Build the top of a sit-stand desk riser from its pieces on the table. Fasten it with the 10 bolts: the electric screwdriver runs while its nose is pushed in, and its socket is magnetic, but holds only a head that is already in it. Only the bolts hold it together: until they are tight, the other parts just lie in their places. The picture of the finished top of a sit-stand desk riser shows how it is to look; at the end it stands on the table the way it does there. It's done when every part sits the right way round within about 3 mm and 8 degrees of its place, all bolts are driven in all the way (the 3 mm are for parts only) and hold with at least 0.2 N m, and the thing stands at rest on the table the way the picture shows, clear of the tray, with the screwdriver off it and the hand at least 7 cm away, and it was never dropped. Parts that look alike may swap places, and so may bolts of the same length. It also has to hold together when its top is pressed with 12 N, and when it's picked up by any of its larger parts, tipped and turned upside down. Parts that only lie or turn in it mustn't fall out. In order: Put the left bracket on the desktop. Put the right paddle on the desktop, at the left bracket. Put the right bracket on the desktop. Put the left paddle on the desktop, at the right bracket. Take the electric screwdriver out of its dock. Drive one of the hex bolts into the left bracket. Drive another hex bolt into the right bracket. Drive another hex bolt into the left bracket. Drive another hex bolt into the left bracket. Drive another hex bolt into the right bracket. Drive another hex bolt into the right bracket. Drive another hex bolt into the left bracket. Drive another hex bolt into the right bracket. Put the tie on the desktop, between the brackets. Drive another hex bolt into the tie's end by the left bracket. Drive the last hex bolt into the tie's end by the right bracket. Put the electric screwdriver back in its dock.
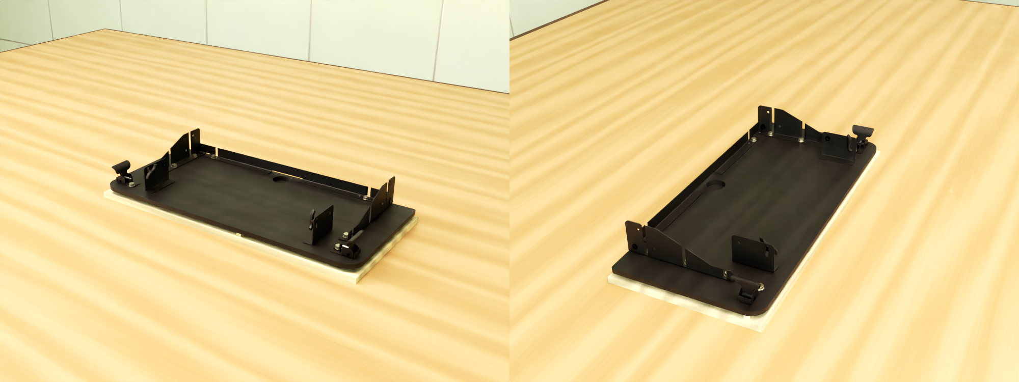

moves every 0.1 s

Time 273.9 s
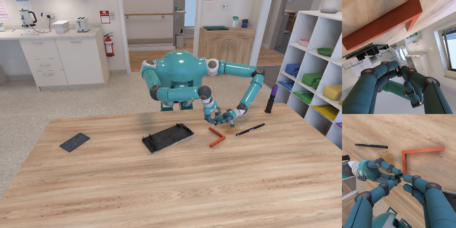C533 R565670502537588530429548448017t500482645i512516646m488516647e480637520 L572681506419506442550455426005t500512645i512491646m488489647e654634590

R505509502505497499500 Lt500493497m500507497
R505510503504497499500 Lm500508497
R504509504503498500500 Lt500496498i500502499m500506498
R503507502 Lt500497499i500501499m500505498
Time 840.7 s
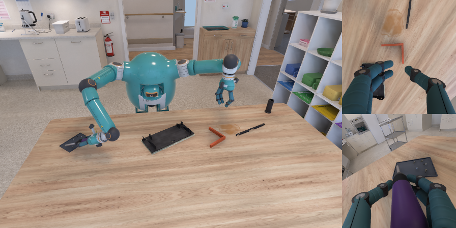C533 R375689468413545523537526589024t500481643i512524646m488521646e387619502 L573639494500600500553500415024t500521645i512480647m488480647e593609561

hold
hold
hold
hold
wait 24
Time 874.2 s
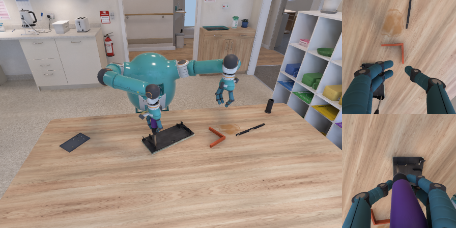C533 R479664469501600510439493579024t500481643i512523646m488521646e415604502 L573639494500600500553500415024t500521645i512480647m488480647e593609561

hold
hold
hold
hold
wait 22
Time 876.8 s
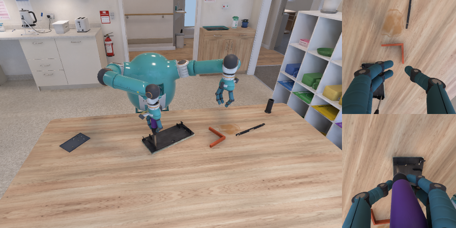C533 R479664469501600510439493579024t500481643i512523646m488521646e415604503 L573639494500600500553500415024t500521645i512480647m488480647e593609561

hold
hold
hold
hold
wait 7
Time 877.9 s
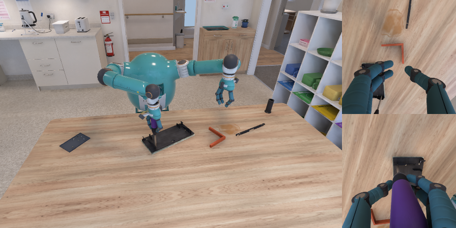C533 R479664469501600510439493579024t500481643i512523646m488521646e415604502 L573639494500600500553500415024t500521645i512480647m488480647e593609561

hold
hold
hold
hold
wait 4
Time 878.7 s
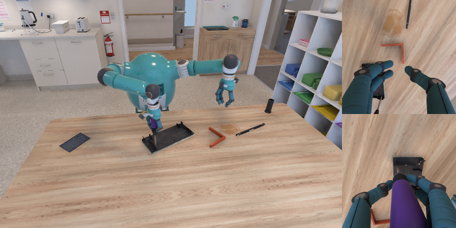C533 R479664469501600510439493579024t500481643i512523646m488521646e415604503 L573639494500600500553500415024t500521645i512480647m488480647e593609561

hold
hold
hold
hold
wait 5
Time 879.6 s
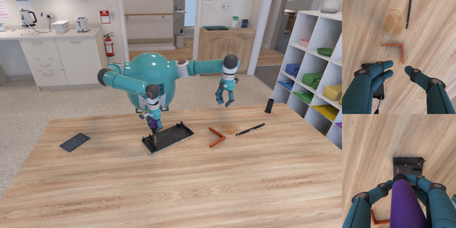C533 R479664469501600510439493579024t500481643i512523646m488521646e415604502 L573639494500600500553500415024t500521645i512480647m488480647e593609561

hold
hold
hold
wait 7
R500500500
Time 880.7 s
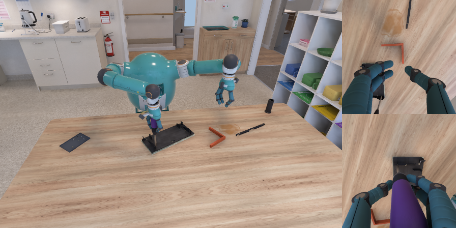C533 R479664469501600510439493579024t500481643i512523646m488521646e415604502 L573639494500600500553500415024t500521645i512480647m488480647e593609561

R499500500499500501500
R499501500
R499502500
R499503500
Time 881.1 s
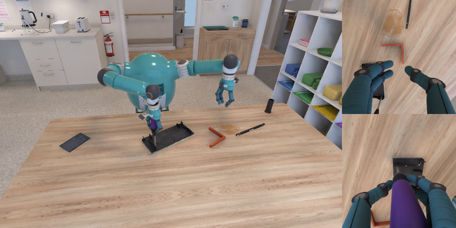C533 R478665469500600509439493579024t500481643i512523646m488521646e415605502 L573639494500600500553500415024t500521645i512480647m488480647e593609561

R500503500
R500502500
R500502501
R500502501
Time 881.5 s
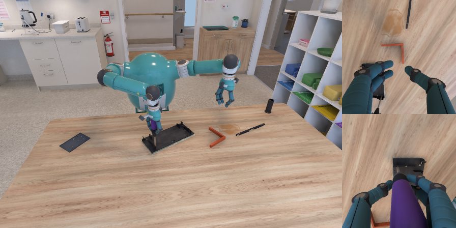C533 R478667469500600509439493579024t500481643i512523646m488520646e414605502 L573639494500600500553500415024t500521645i512480647m488480647e593609561

hold
R500501500
hold
hold
hold
hold
Rm500479492
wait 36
R501501500
R501504500
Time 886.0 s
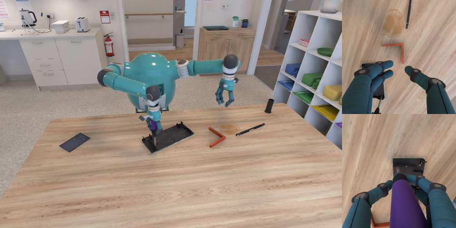C533 R479667469500600509439493579024t500481643i512523646m488520646e415606502 L573639495500600500553500415024t500521645i512480647m488480647e593609561

R500507500
R500508500
R500507500
R500508500
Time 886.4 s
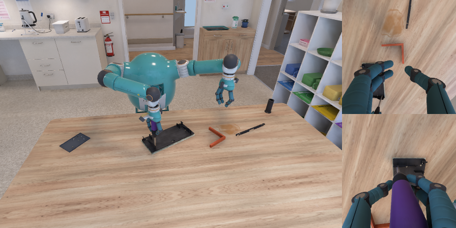C533 R479668469500600509439493579024t500481643i512523646m488520646e415606502 L573639495500600500553500415024t500521645i512480647m488480647e593609561

R500509500
R500510500
R499510500
R499510500t500526487i500475491m500479491
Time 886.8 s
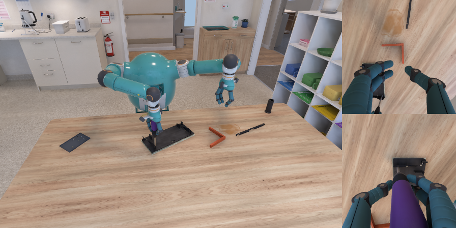C533 R479669469500600508439493579024t500481643i512523646m488521646e415607502 L573639495500600500553500415024t500521645i512480647m488480647e593609561

R499511500
hold
Rt500525488
R499511500
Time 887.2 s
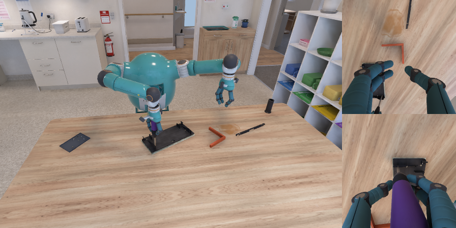C533 R479669469500600508439493579024t500482643i512524646m488521645e414607502 L573639495500600500553500415024t500521645i512480647m488480647e593609561

hold
hold
R499511499
hold
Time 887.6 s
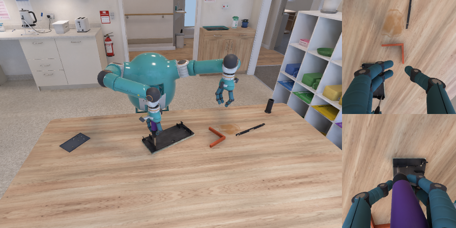C533 R479669469500600508439493579024t500482643i512524646m488521645e414607502 L573639495500600500553500415024t500521645i512480647m488480647e593609561

R500512500
hold
hold
hold
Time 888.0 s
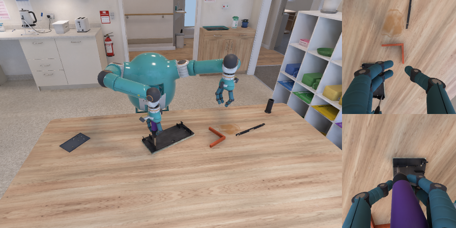C533 R479669469500600508439493579024t500482643i512524646m488521645e415607502 L573639495500600500553500415024t500521645i512480647m488480647e593609561

hold
hold
hold
R499511500
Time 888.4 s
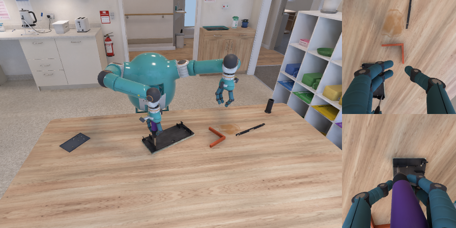C533 R479669469500600508439493579024t500482643i512524646m488521645e415607502 L573639495500600500553500415024t500521645i512480647m488480647e593609561

hold
R499512500m500478492
hold
hold
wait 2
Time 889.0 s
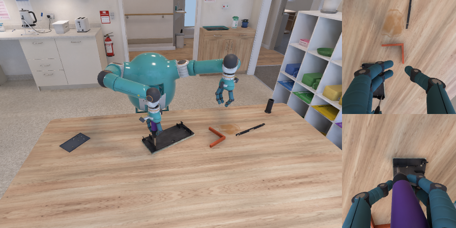C533 R479669469500600508439493579024t500482643i512524646m488521645e414607502 L573639495500600500553500415024t500521645i512480647m488480647e593609561

hold
Re501586491
Le500497501
hold
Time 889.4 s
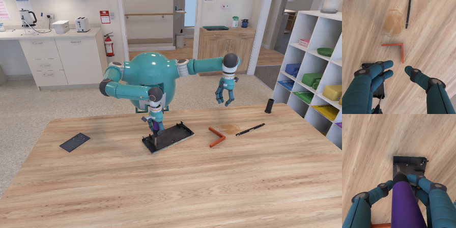C533 R480670471500600508437494577024t500482643i512524646m488521646e415619500 L573639495500600500553500415024t500521645i512480647m488480647e593606562

hold
hold
hold
hold
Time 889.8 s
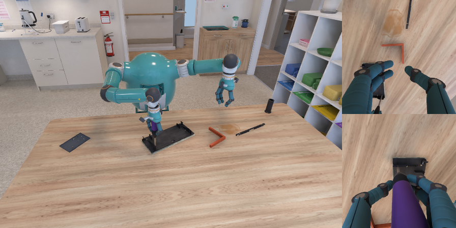C533 R479669470501600509439494579024t500482643i512524646m488521646e415628499 L573639495500600500553500415024t500521645i512480647m488480647e593608561

hold
hold
hold
hold
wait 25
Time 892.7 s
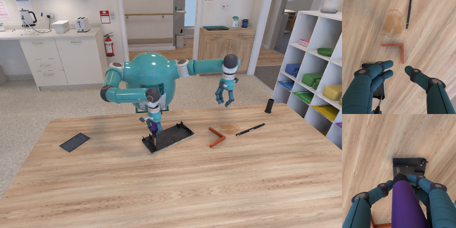C533 R479669470501600509439493579024t500482643i512524646m488521646e415628499 L573639495500600500553500415024t500521645i512480647m488480647e593608561

hold
hold
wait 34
R498510498
R497504496502500499500
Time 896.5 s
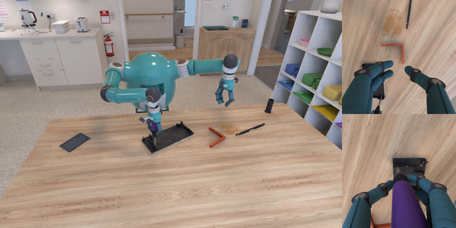C533 R479669470500600509439493579024t500482643i512524646m488521646e415628499 L573639495500600500553500415024t500521645i512480647m488480647e593608561

R496499495503500497500t500523489i500476492m500480492
R497499496t500520491i500478493m500482493
Rt500514495i500485496m500488496
R500502500497500500500t500504499i500495499m500496499
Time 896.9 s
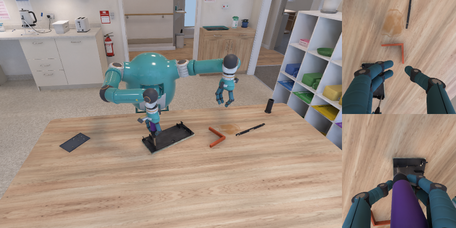C533 R478668468503599512439493579024t500481643i512524646m488521646e414628499 L573639495500600500553500415024t500521645i512480647m488480647e593608561

R500501501494500499500t500501500i500499500m500499500
R499500501493500499500i500499500m500499500
R499500500494501499500
R500501499496501499500
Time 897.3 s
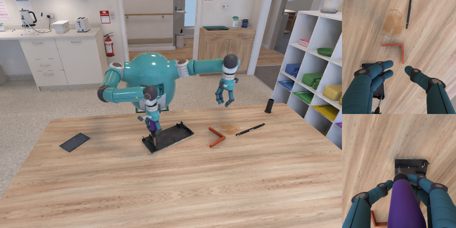C533 R478668469504600503439500579028t500480644i512526647m488523646e411628499 L573639495500600500553500415024t500521645i512480647m488480647e593608561

R501503499t500502499
Ri500496499m500496499
R500503499
R500503499t500503498i500495499m500495499
Ri500495499m500495499
Ri500494499m500494499
Rt500499501i500496499m500498500
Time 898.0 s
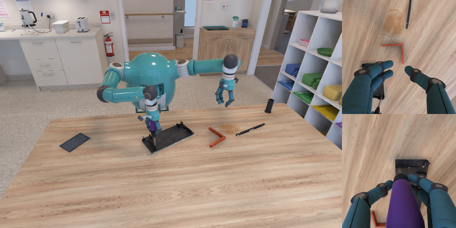C533 R478668469504600502439501579027t500480643i512526647m488523646e410628499 L573639495500600500553500415024t500521645i512480647m488480647e593608561

Rt500503500i500494498m500495499
Rt500508499i500490498m500491498
Rt500509498i500491498
Rm500492498
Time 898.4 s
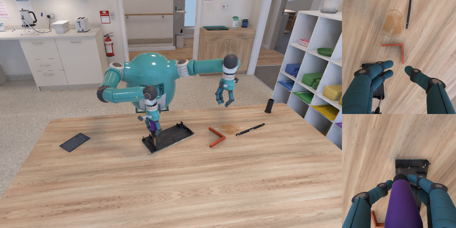C533 R478668469504600502439501579027t500480644i512525646m488523646e410628499 L573639495500600500553500415024t500521645i512480647m488480647e593608561

Rt500506499i500494499m500494499
Rt500503499i500496499m500496499
Rt500501500i500497500m500497500
Rt500501500i500498500
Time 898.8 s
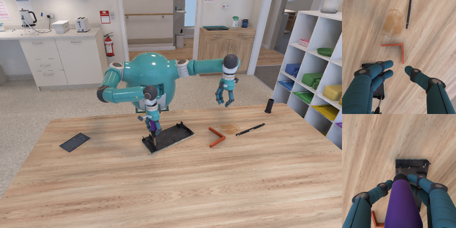C533 R478668469504600502439501579028t500480645i512526646m488523646e410628499 L573639495500600500553500415024t500521645i512480647m488480647e593608561

Rt500499500i500498500m500498500
Ri500499500
Rm500499500
Rt500499500
hold
Ri500498499
Rt500502500i500497499m500498499
Rt500503499i500496499m500497499
Rt500504499m500496499
Rt500503499
Rt500502499m500497499
Rt500501500
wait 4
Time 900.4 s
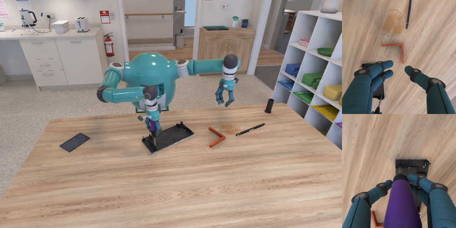C533 R478668469504600502439501579029t500478645i512526646m488523646e410628499 L573639495500600500553500415024t500521645i512480647m488480647e593608561

Ri500497500m500498500
hold
Rt500501500
Ri500498500m500498500
Rt500499500
Ri500499499m500499499
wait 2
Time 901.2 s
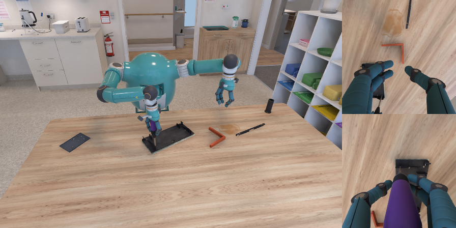C533 R478668469504600502439501579029t500479645i512526646m488524646e410628499 L573639495500600500553500415024t500521645i512480647m488480647e593608561

Rt500502500i500497500m500498500
Rt500505498i500495499m500495499
Rt500509497i500492498m500492498
Rt500506498i500493498m500494498
Rt500504499i500494499m500495499
Rt500503499i500495499m500496499
Rt500502500i500496500
Rm500497500
Rt500501500i500497500
Rm500498500
Rt500501500i500498500
Rt500499500
Rm500499499
Ri500498499
Rm500499500
hold
Rt500502500i500497500m500497500
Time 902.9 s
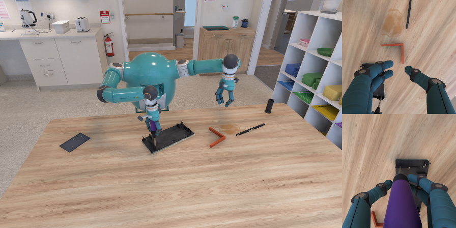C533 R478668469504600502439501579030t500478645i512526646m488524647e410628499 L573639495500600500553500415024t500521645i512480647m488480647e593608561

Rt500503499i500496499m500496499
hold
Rt500501499i500497499m500498499
Ri500498500
Rt500500501m500499500
Rt500502500i500497500m500497500
Rt500504499i500495499m500496499
Rt500503499i500496499
Rt500501499i500497499m500498499
Ri500498500
Rt500499500m500499500
Rt500501500m500498500
Rt500502500i500496499m500497500
Ri500497499
hold
Rt500501500i500498500m500498500
Rt500499500
Ri500499500m500499500
Rm500499499
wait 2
Rm500499500
Rt500497500i500501499m500502500
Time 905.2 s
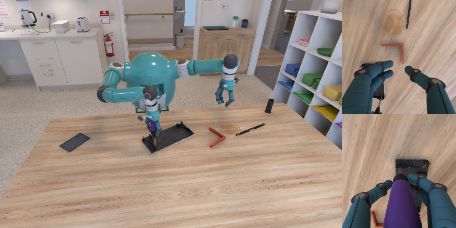C533 R478668469504600502439501579030t500477645i512526647m488524647e410628499 L573639495500600500553500415024t500521645i512480647m488480647e593608561

Rt500491501i500506500m500507501
Rt500486501i500510500m500512500
Rt500487500i500510500m500511500
hold
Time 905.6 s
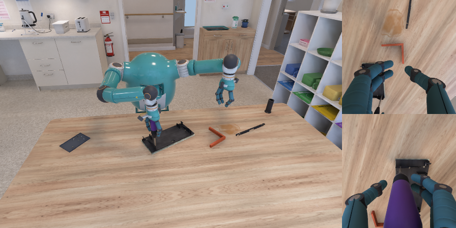C533 R478668469505600502439501579054t500464646i512535647m488535647e410628499 L573639495500600500553500415024t500521645i512480647m488480647e593608561

Ri500503500
hold
Rm500501500
R499502500500500501500
R498502500501500503500t500502500i500497500m500497500
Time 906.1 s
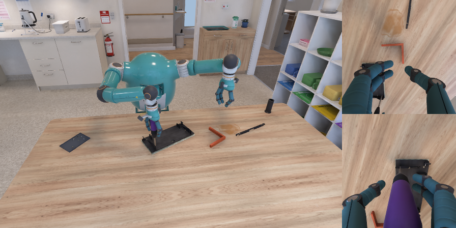C533 R478668469504600502439501579058t500462645i512537647m488537647e410628499 L573639495500600500553500415024t500521645i512480647m488480647e593608561

R498502500t500511500i500489500m500489500
Rt500512500i500488500m500488500
Rt500503500i500498500m500498500
Rt500512497i500490498m500490498
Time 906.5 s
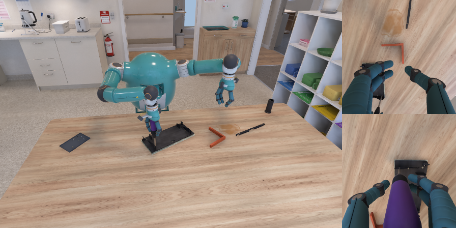C533 R477668469502600503439499579041t500471645i512528647m488528647e411628499 L573639495500600500553500415024t500521645i512480647m488480647e593608561

Rt500523492i500482494m500482494
Rt500532486i500474491m500473491
Rt500496502i500502501m500502501
Rt500497502i500501501m500501501
Rt500511497i500492498m500491498
Rt500525490i500481494m500481494
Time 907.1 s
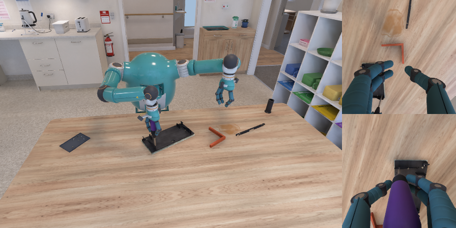C533 R477668469502600503439499579027t500478645i512522646m488522646e411628499 L573639495500600500553500415024t500521645i512480647m488480647e593608561

Rt500530486i500476491m500476491
Rt500528486
Rt500529485i500476491m500475490
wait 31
Rt500529486
hold
hold
hold
hold
hold
hold
hold
hold
hold
hold
hold
Rt500525489i500480493m500479492
Rt500511496i500491497m500491497
Rt500499500i500501500m500501500
Rt500498500i500502500m500502500
Rt500497500i500503500m500503500
Rt500497500i500503500m500503500
Rt500489500i500511500m500511500
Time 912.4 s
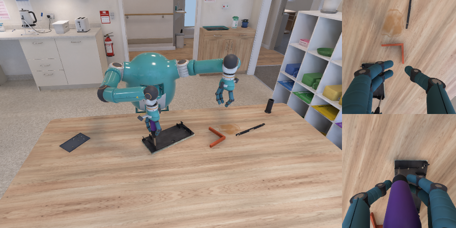C533 R477668469502600503439499579032t500476645i512525646m488525646e411628499 L573639495500600500553500415024t500521645i512480647m488480647e593608561

Rt500487500i500513500m500512500
Ri500510500
Rt500494500
Rt500497501
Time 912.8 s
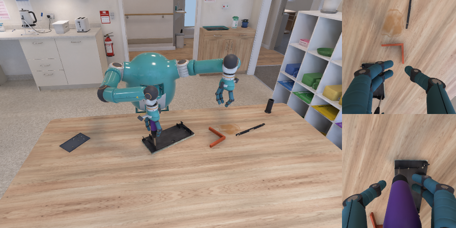C533 R477668469502600503439499579056t500463645i512536646m488536646e411628499 L573639495500600500553500415024t500521645i512480647m488480647e593608561

Ri500501501
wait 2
R500502500501500500500t500503500i500497500m500498501
Rt500511500i500489500m500489501
Rt500512500i500488500m500488501
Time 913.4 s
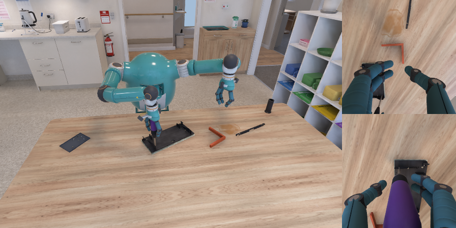C533 R477668469502600503439499579047t500467646i512532647m488531647e411628499 L573639495500600500553500415024t500521645i512480647m488480647e593608561

Rt500507499i500495499m500495499
Rt500518494i500486496m500486496
Rt500528489i500478493m500478493
hold
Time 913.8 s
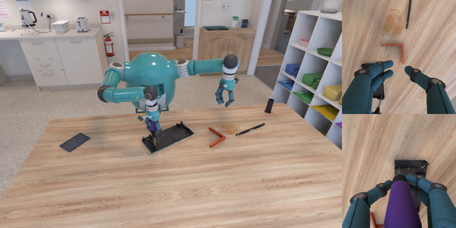C533 R477668469502600503439499579026t500479644i512522645m488521645e411628499 L573639495500600500553500415024t500521645i512480647m488480647e593608561

Rt500518494i500485496m500486496
Rt500514495i500488497m500489497
Rt500523490i500481494m500482494
Rt500527487i500478492m500479492
Rt500528486i500477491m500477491
hold
hold
hold
hold
hold
hold
Rt500528487
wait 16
Ri500477491
hold
hold
hold
hold
hold
hold
hold
hold
hold
hold
hold
hold
hold
hold
hold
R500502500e499497500
R500500500
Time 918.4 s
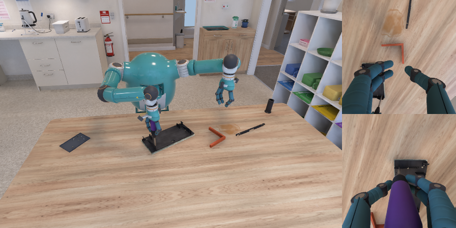C533 R477668469502600503439499579025t500480644i512521645m488521645e411627499 L573639495500600500553500415024t500521645i512480647m488480647e593608561

R502498502499500502500e502490501
R508499505496500506500
R514500509493499511500e522484503
R517502512491500514500e530482504
